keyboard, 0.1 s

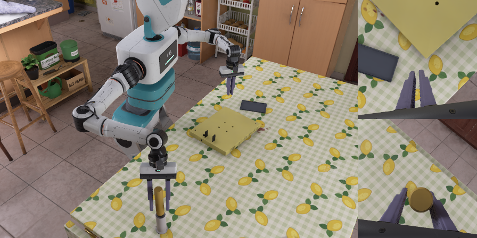R -87 1004 782, 0 91 -40, -100 0 0, 48. L 275 1047 1612, 0 100 0, -98 0 -20, 9. Base. Camera 1153, -1 61 79, 100 2 0

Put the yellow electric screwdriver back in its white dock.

R> z12
